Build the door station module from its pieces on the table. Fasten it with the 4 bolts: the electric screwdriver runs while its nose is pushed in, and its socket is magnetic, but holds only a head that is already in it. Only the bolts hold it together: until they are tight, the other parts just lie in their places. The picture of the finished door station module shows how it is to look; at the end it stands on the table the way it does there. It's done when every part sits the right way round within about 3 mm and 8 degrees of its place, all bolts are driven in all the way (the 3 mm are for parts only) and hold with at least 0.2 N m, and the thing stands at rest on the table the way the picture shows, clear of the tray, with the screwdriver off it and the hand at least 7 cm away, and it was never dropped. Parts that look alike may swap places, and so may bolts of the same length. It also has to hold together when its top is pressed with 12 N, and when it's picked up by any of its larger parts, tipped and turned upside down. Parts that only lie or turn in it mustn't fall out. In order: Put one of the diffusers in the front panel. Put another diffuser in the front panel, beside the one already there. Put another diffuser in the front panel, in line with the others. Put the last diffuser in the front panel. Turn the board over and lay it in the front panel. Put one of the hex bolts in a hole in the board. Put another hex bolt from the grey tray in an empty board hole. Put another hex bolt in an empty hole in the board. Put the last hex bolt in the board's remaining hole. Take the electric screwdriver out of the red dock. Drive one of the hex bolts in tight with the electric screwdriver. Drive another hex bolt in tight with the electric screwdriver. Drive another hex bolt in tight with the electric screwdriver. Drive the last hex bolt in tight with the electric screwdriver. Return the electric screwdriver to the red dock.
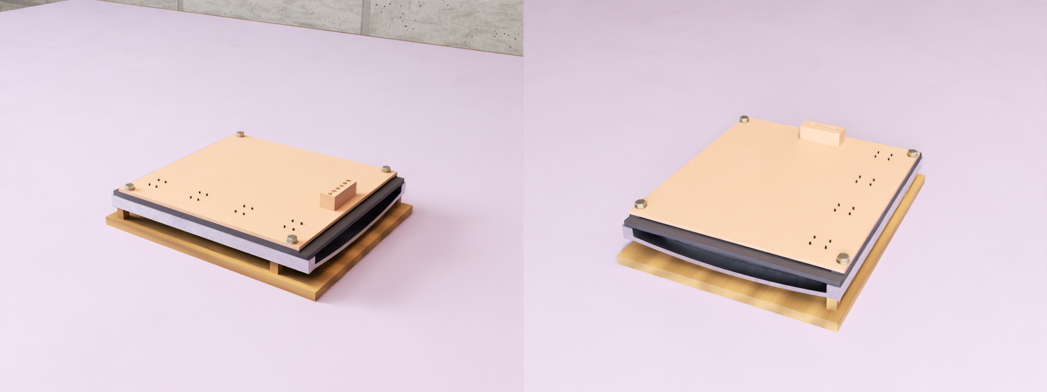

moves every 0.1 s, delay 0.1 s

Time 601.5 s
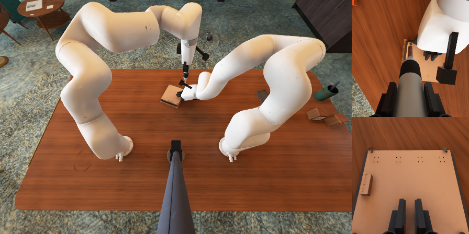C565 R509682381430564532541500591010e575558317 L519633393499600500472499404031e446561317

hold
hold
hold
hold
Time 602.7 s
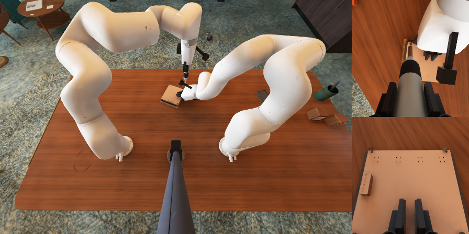C565 R509682381430564532541500591010e575558317 L519633393499600500472499404031e446561317

hold
hold
hold
hold
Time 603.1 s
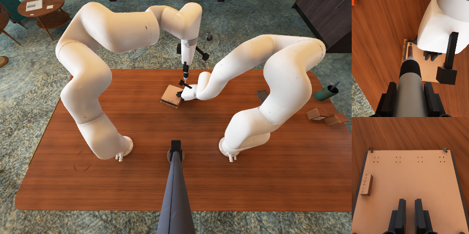C565 R509682381430564532541500591010e575558317 L519633393499600500472499404031e446561317

hold
hold
hold
hold
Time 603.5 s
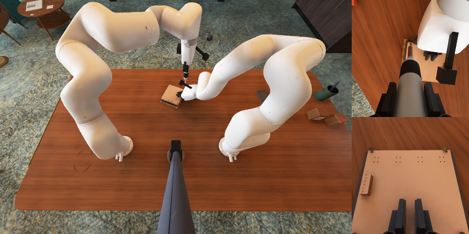C565 R509682381430564532541500591010e575558317 L519633393499600500472499404031e446561317

hold
hold
hold
hold
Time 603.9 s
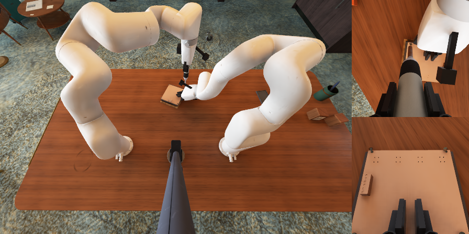C565 R509682381430564532541500591010e575558317 L519633393499600500472499404031e446561317

hold
hold
hold
hold
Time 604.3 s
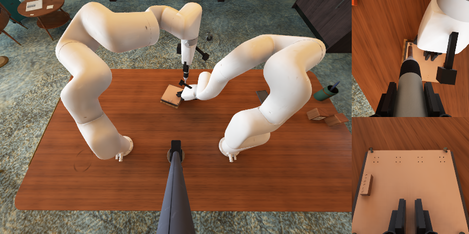C565 R509682381430564532541500591010e575558317 L519633393499600500472499404031e446561317

hold
hold
hold
hold
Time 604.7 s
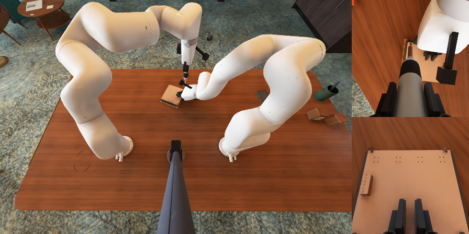C565 R509682381430564532541500591010e575558317 L519633393499600500472499404031e446561317

hold
hold
hold
hold
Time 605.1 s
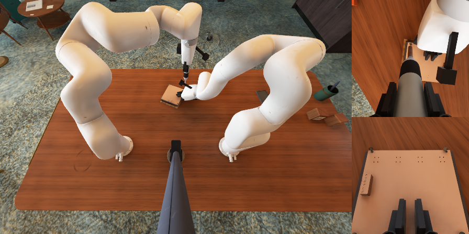C565 R509682381430564532541500591010e575558317 L519633393499600500472499404031e446561317

hold
hold
hold
hold
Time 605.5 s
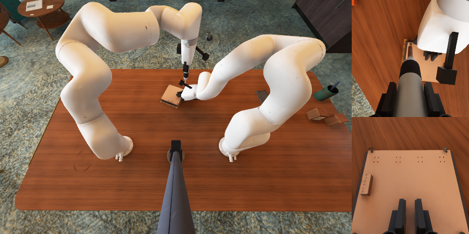C565 R509682381430564532541500591010e575558317 L519633393499600500472499404031e446561317

hold
hold
hold
hold
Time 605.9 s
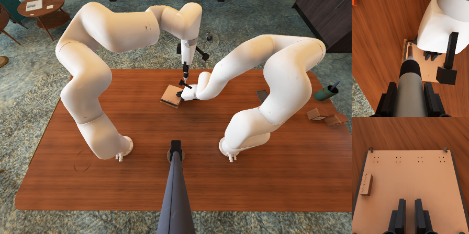C565 R509682381430564532541500591010e575558317 L519633393499600500472499404031e446561317

hold
hold
hold
hold
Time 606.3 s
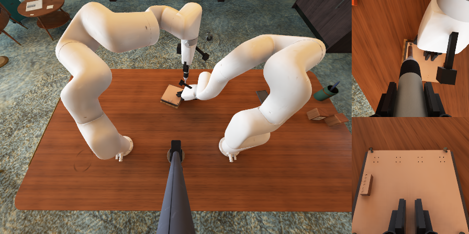C565 R509682381430564532541500591010e575558317 L519633393499600500472499404031e446561317

hold
hold
hold
hold
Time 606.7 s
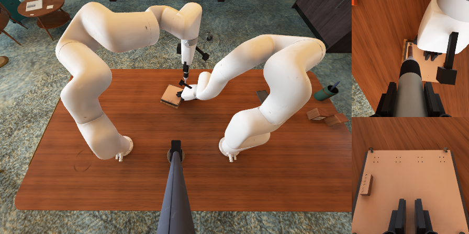C565 R509682381430564532541500591010e575558317 L519633393499600500472499404031e446561317

hold
hold
hold
hold
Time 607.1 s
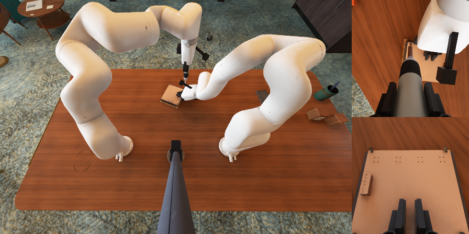C565 R509682381430564532541500591010e575558317 L519633393499600500472499404031e446561317

hold
hold
hold
hold
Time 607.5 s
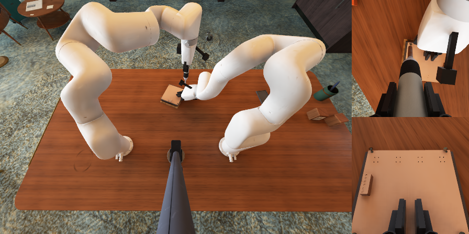C565 R509682381430564532541500591010e575558317 L519633393499600500472499404031e446561317

hold
hold
hold
hold
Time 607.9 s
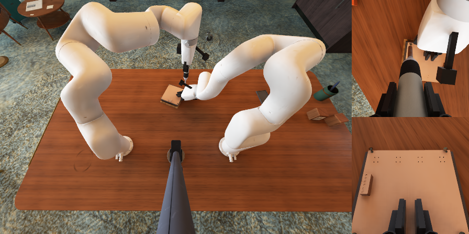C565 R509682381430564532541500591010e575558317 L519633393499600500472499404031e446561317

hold
hold
hold
hold
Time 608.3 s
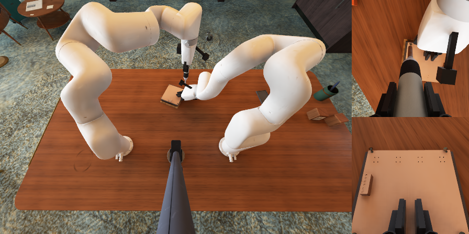C565 R509682381430564532541500591010e575558317 L519633393499600500472499404031e446561317

hold
hold
hold
hold
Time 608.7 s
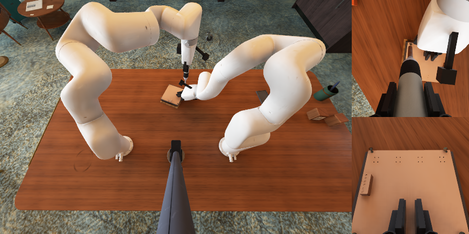C565 R509682381430564532541500591010e575558317 L519633393499600500472499404031e446561317

hold
L500501500
L500506499
L500511499
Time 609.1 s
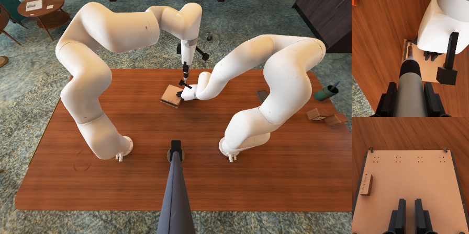C565 R509682381430564532541500591010e575558317 L519633393499600500472499404031e446561317

L499513498
L499512499
L500506499
hold
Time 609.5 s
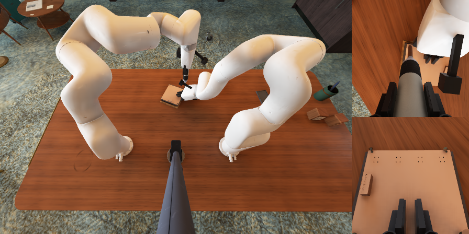C565 R509682381430564532541500591010e575558317 L519639393499600499472499404031e446561317

hold
L500499500
hold
hold
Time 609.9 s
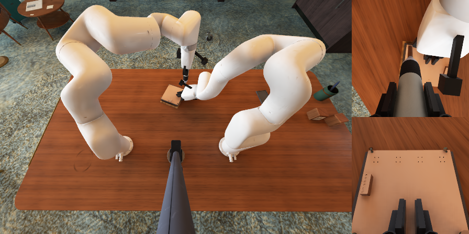C565 R509682381430564532541500591010e575558317 L519639393499600500472499404031e446561317

hold
hold
hold
hold
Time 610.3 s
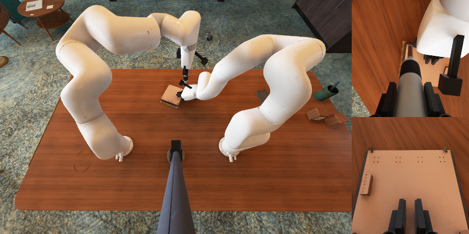C565 R509682381430564532541500591010e575558317 L519639393499600500472499404031e446561317

hold
hold
hold
hold
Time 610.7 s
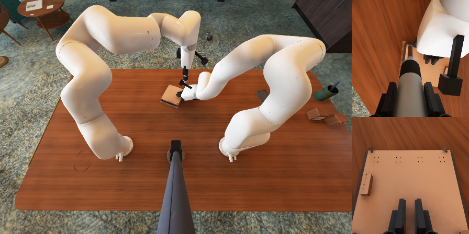C565 R509682381430564532541500591010e575558317 L519639393499600500472499404031e446561317

hold
hold
hold
hold
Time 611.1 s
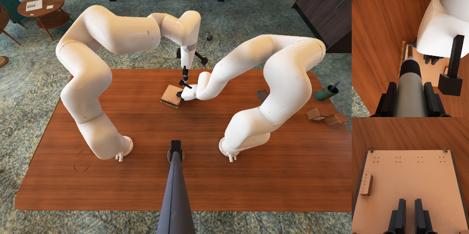C565 R509682381430564532541500591010e575558317 L519639393499600500472499404031e446561317

hold
hold
hold
hold
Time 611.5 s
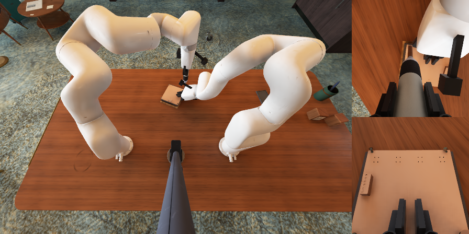C565 R509682381430564532541500591010e575558317 L519639393499600500472499404031e446561317

hold
hold
hold
hold
hold
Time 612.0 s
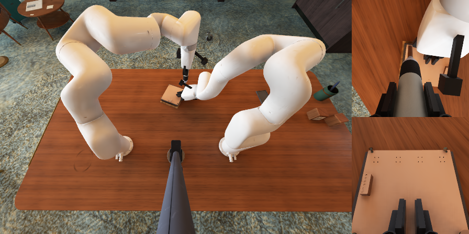C565 R509682381430564532541500591010e575558317 L519639393499600500472499404031e446561317

hold
hold
hold
hold
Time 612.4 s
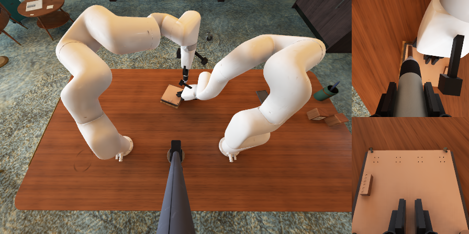C565 R509682381430564532541500591010e575558317 L519639393499600500472499404031e446561317

hold
hold
hold
hold
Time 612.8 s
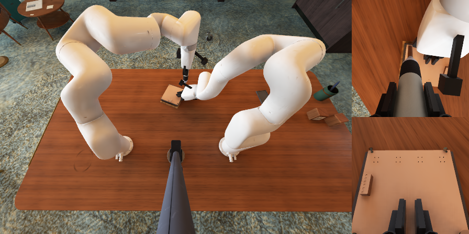C565 R509682381430564532541500591010e575558317 L519639393499600500472499404031e446561317

hold
hold
hold
hold
hold
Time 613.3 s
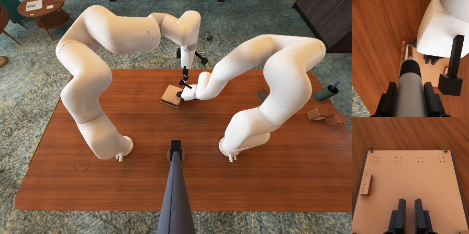C565 R509682381430564532541500591010e575558317 L519639393499600500472499404031e446561317

hold
hold
hold
hold
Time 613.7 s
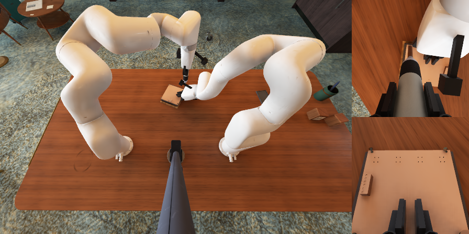C565 R509682381430564532541500591010e575558317 L519639393499600500472499404031e446561317

hold
hold
hold
hold
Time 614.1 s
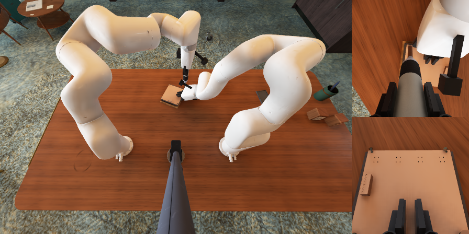C565 R509682381430564532541500591010e575558317 L519639393499600500472499404031e446561317

hold
hold
hold
hold
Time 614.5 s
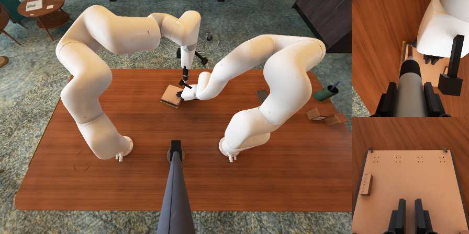C565 R509682381430564532541500591010e575558317 L519639393499600500472499404031e446561317

hold
hold
hold
hold
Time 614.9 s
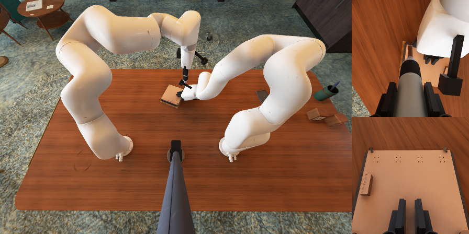C565 R509682381430564532541500591010e575558317 L519639393499600500472499404031e446561317

hold
hold
hold
hold
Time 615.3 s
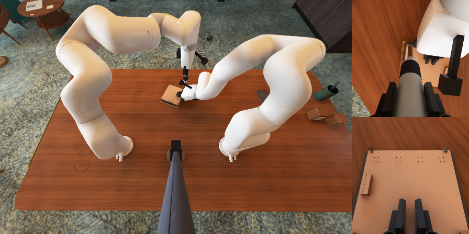C565 R509682381430564532541500591010e575558317 L519639393499600500472499404031e446561317

L500496501
L500491501
L500487502
L501485502
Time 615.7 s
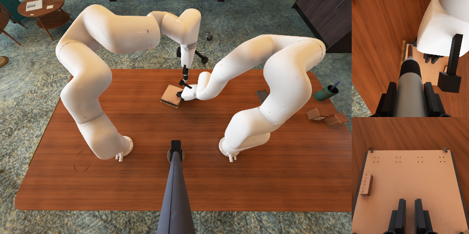C565 R509682381430564532541500591010e575558317 L519637393499600500472499404031e446561317

L501488501
hold
L500498500
hold
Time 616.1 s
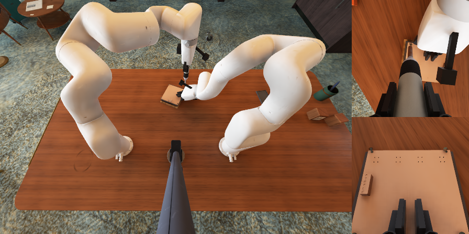C565 R509682381430564532541500591010e575558317 L519633393499600499472499404031e446561317

hold
hold
hold
hold
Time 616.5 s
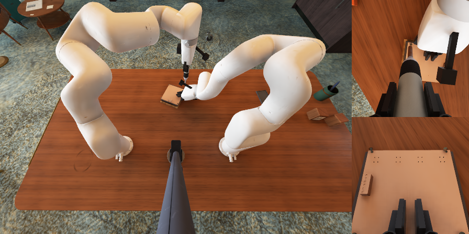C565 R509682381430564532541500591010e575558317 L519633394499600499472499404031e446561317

hold
hold
hold
hold
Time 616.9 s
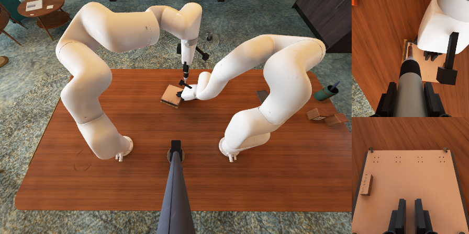C565 R509682381430564532541500591010e575558317 L519633394499600500472499404031e446561317

hold
hold
hold
hold
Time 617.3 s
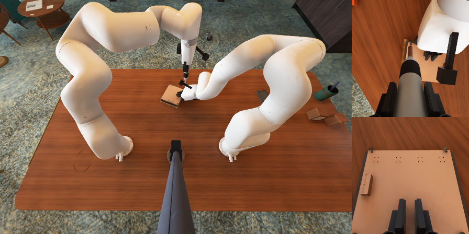C565 R509682381430564532541500591010e575558317 L519633394499600500472499404031e446561317

hold
hold
hold
hold
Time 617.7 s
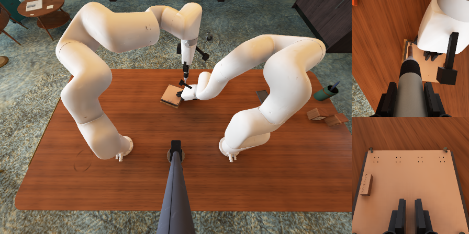C565 R509682381430564532541500591010e575558317 L519633394499600500472499404031e446561317

hold
hold
hold
hold
